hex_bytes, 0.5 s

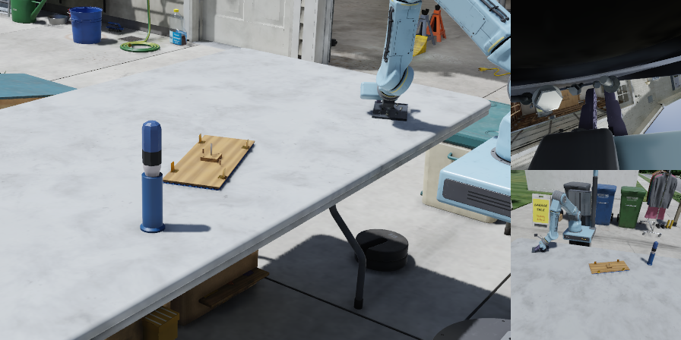R 398 656 2226, 5 58 82, -100 0 6, 12. Base. Camera 680, 1 37 93, 100 -4 0

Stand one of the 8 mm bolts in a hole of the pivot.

80980481C7E37FF7E8D62800800800
